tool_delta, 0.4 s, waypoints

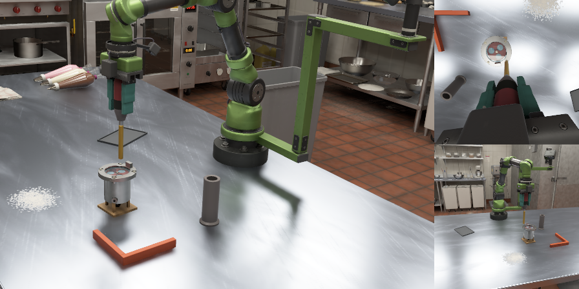R -202 407 1267, -1 100 -1, -77 0 64, 36. Camera 657, 2 36 93, 100 -6 0

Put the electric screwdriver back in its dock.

R500500491500500500490
